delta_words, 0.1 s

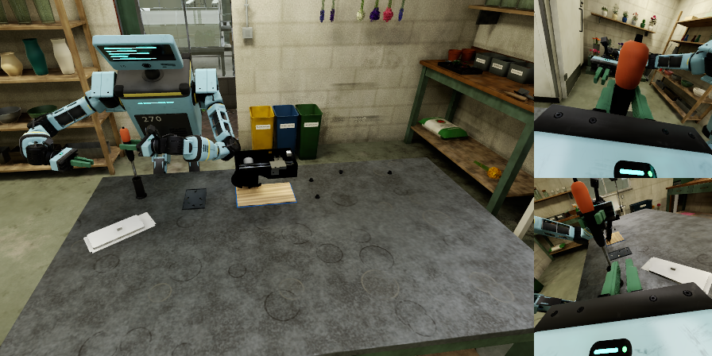R -724 631 1097, 99 16 -7, -7 0 -100, 12. L -583 573 1151, -100 0 6, 6 0 100, 29. Base. Camera 1593, 0 54 84, 100 0 0

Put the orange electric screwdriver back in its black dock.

R right 0 L right 1 down 12 close 29 B500500500
